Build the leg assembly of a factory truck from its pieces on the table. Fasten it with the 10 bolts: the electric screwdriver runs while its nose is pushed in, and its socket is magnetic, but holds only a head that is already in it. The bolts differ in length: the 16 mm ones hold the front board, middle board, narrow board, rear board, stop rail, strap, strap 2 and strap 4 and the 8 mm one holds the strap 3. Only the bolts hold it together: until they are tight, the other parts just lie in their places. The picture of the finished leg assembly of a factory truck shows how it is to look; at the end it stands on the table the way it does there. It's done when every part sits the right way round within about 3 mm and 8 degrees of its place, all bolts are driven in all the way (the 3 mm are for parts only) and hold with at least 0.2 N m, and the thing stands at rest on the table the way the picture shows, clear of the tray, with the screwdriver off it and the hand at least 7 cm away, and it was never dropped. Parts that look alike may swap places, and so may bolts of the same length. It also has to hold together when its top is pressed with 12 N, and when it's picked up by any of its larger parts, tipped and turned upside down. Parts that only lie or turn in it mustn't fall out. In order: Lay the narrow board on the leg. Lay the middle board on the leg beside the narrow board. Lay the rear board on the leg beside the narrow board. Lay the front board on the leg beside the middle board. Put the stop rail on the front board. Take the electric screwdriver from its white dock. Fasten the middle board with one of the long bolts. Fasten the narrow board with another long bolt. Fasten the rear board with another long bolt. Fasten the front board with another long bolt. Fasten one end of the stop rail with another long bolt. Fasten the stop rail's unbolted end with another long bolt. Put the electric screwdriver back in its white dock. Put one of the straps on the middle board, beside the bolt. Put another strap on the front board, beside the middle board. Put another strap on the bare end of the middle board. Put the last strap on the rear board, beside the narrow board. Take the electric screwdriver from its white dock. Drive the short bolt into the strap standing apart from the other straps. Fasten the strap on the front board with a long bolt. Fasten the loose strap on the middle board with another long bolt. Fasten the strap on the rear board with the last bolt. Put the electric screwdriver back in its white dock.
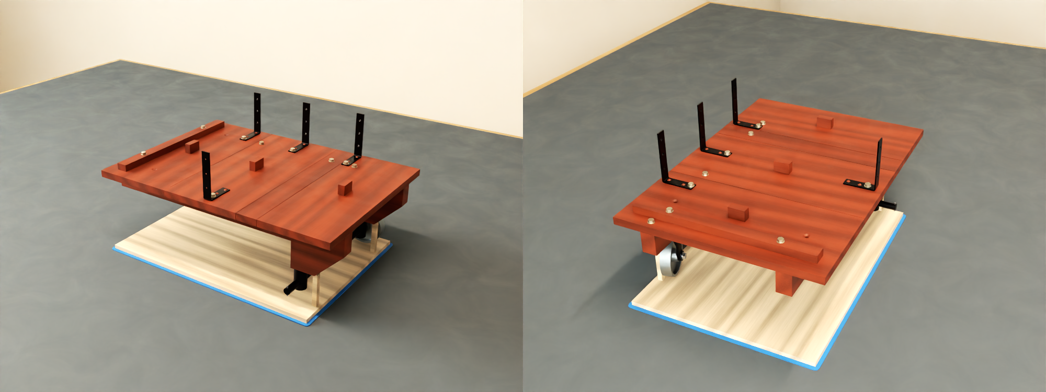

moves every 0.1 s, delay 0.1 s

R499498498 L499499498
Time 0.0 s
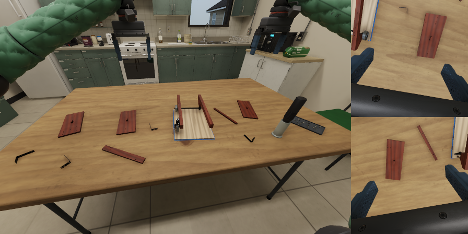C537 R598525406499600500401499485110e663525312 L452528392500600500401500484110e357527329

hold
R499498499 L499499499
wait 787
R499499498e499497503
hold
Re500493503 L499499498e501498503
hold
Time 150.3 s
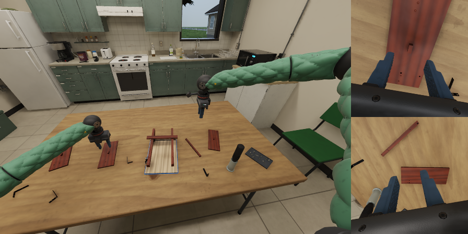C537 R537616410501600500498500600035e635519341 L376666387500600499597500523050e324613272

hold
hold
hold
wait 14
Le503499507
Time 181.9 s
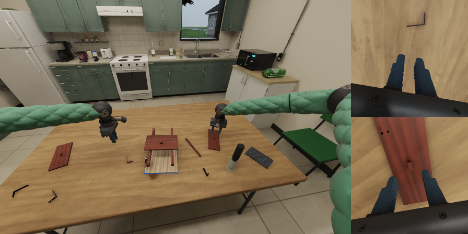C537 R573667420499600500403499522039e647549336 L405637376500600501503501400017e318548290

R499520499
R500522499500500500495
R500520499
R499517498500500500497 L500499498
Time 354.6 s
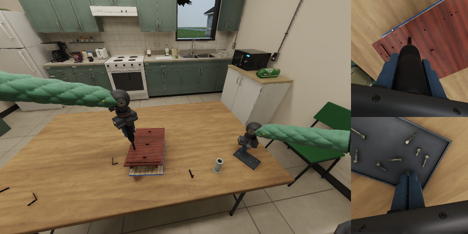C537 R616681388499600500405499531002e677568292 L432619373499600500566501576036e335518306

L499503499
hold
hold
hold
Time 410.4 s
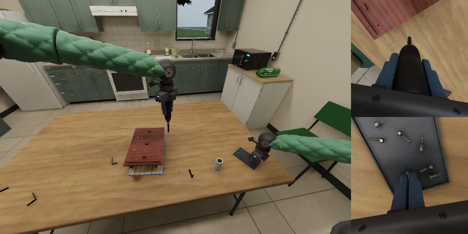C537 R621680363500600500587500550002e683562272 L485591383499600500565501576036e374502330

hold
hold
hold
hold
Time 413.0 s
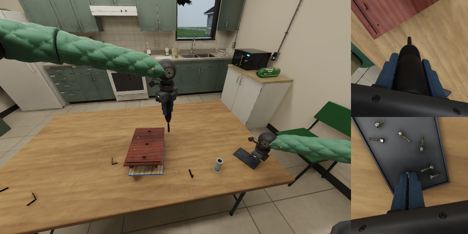C537 R621679363500600500587500550002e684562271 L486591383499600500565501576036e376502331

R497476499497495503500 L528497502
R489471500495490506500 L535500503
R476469502493485509500 L533507503
R462468504491481512500 L525512503
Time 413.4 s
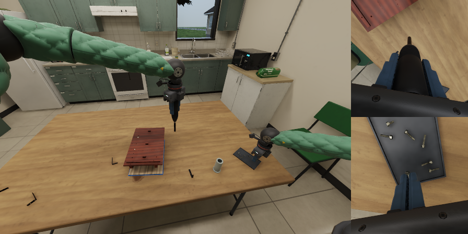C537 R619670364495600495582507557002e684560271 L498591385499600500566501576036e387503336

R452472506490479515500 L512513501
R448477507491479516500 L502509499
R446480507493479518500
R446483507494480519500e483511542
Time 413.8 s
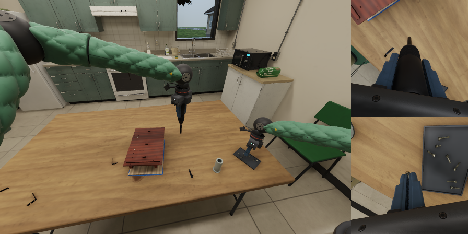C537 R599659366478595479557530576002e680564283 L503597385499600500566501576036e390505338

R446485507494480520500
R446486508495480520500
R447488508496482520500
R446487508497483522500
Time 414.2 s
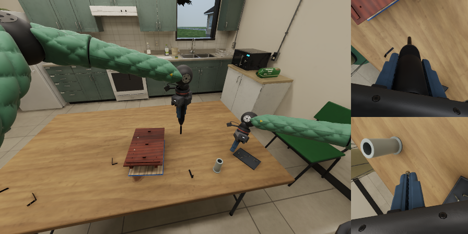C537 R577654370461584463522548585002e673569298 L504597385499600500566501576036e391505338

R445488508498483523500
R445489508499484523500e472521540
R445489507499485524500
R445488508500486525500
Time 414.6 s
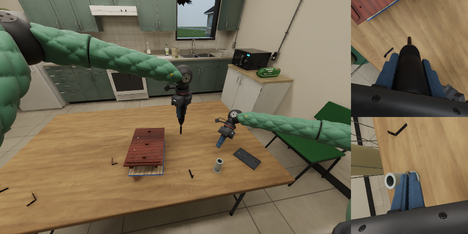C537 R555650374446567449484551584002e663577313 L504597385499600500566501576036e391505338

R446489508500488525500
R447489508501489525500e466529533
R447489508502490526500 Le506504504
R448488509502491526500
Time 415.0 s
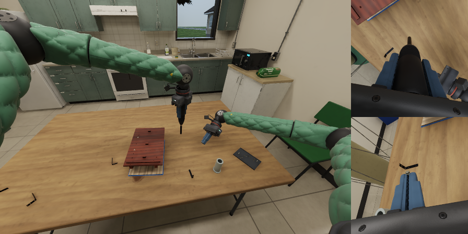C537 R532645378436546439452539579002e651587325 L504596384499600500566501576036e391504338

R447489510502493527500
R450491509502494526500 L499499498
R456491508503496523500
R464492506503497519500
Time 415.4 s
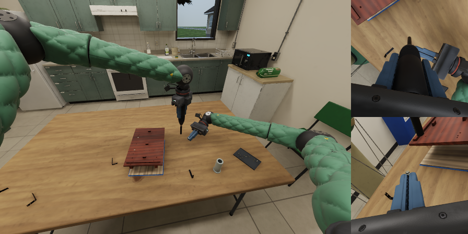C537 R512642383430523432434514574002e636602333 L504597384499600500566501576036e392504338

R476494503501499513500
R486495501500499507500
R494497500501500503500
hold
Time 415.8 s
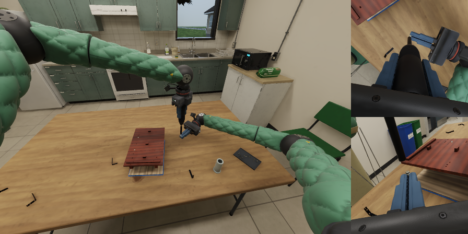C537 R503641385428512431431501572002e631607335 L504597384499600500566501576036e392504338

hold
hold
hold
hold
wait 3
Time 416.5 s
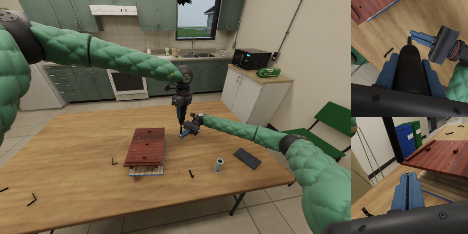C537 R503641385428512432431501572002e631607335 L504597384499600500566501576036e392504338

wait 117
L498501500
L497506502
L497509502
L498507500
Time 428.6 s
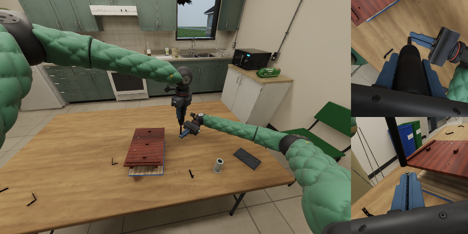C537 R503641385428512432431501572002e631607335 L503600385499600500566501576036e392506338

R499497499 L499504499
R499497498 L499501499
L498499499
L498499498
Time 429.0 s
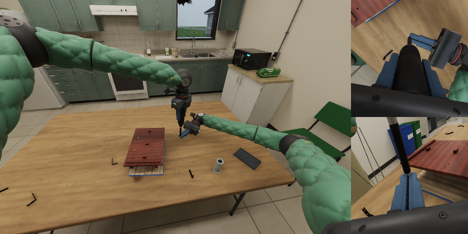C537 R503641385428513432431501573002e631607335 L503602385499600499566501575036e392507339

hold
L500499498
hold
L501499500
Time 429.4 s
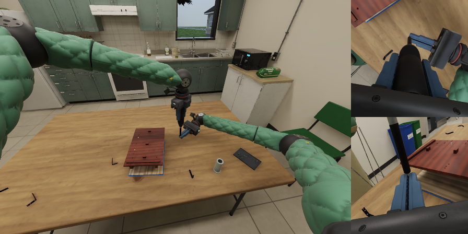C537 R503641385428513432431501572002e631607335 L503602385499600500565501576036e392507339

L500499500500514500500
L499499499500537499500
L498499498501553499500e495523506
R499497499499500501500e493501505 L498499499500558499500
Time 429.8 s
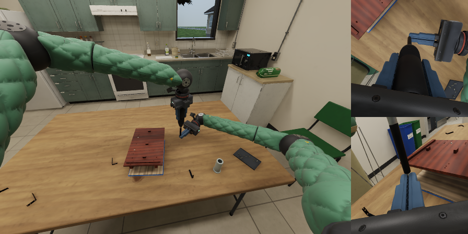C537 R503641385428513432431501572001e631607335 L503602385499600500592501540036e390511340

L499499499500557499500
L500499499500558499500
R499499498 L500498498500558500500e500521506
L500498499501558500500
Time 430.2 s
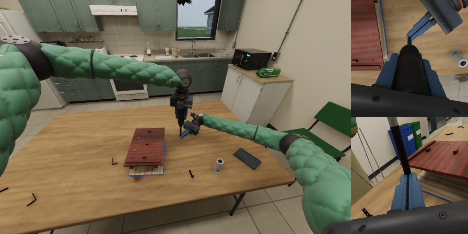C537 R503640385428512432431501572001e631606335 L503602385499600500591501460036e388518341

L500498499500559499500
L499498499500558499500e499520505
L499498499501535499500
L499498499501503499500
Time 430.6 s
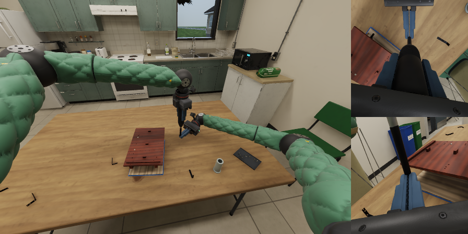C537 R503640385428512432431501573001e631606335 L503602385500600500541501409036e387523342

L499498499501487500500
L500498499501490500500
hold
hold
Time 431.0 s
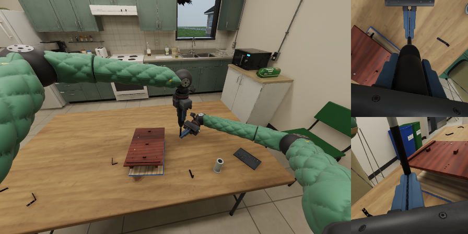C537 R503640385428512432431501573001e631606335 L503602385499600500552501415036e387522342

L499498499
hold
hold
hold
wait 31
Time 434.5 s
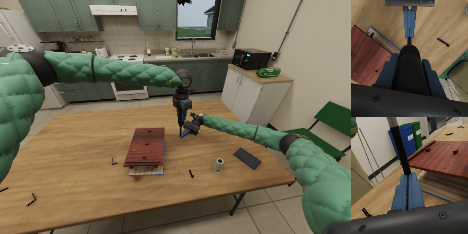C537 R503640385428512432431501573001e631606335 L503602385499600500552501415036e387522342

R499499499500500499515
hold
R499498498
hold
R500499499
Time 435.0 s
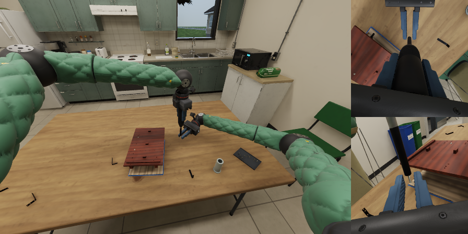C537 R503640385428512432431501572016e631606336 L503602385500600501552501415036e387522342

R503500503
R508501507501500500500
R515502512504499500500 L499492498500499500500
R522504515508499499505 L498485499500498500500
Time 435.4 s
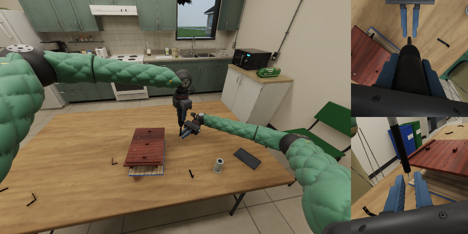C537 R505641387428513432431501572016e631606336 L503602385500600501552501415036e387522342

R534506515514498497500 L494476500500492500500
R545507512519497496500e515483496 L488472501500484500500
R554506507522496495500 L475471504500476500500
R557505502523495495500 L463476508500472500500e479489487
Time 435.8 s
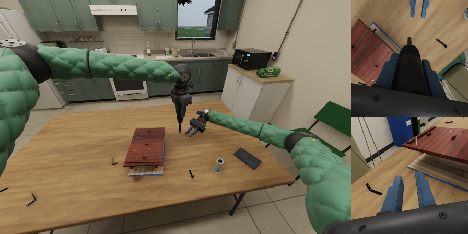C537 R521644393431530434429488569021e639599332 L500593386500600501565501424036e382516338

R556505497523494495500 L454483511500470500500
R557504496523493494500e528479481 L450489512501469500500
R556504493522492493500 L450495512501469500500
R557503491522491493505 L449498512500469500500
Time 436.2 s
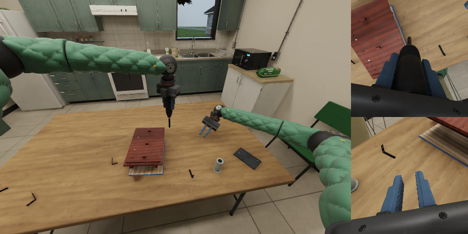C537 R545646392440556443422473556021e653589322 L481588391500600501591501459036e369512331

R556504489521491493500 L450502512500469500500e477503487
R557503489520490493500 L450503512500469500500
R556503489519489493500 L451505511500469500500
R557503489519489492500e522481472 L450507511500469500500
